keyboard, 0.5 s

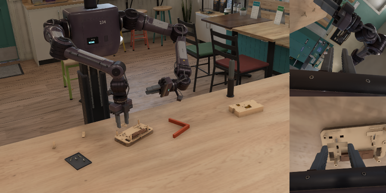R -154 815 1502, 1 100 2, 71 -2 71, 41. L -19 701 1631, -91 0 -42, 21 -86 -46, 16. Base. Camera 1662, -2 41 91, 100 5 0

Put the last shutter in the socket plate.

R> f14 s1 q1 j1 x10 L> d2 w1
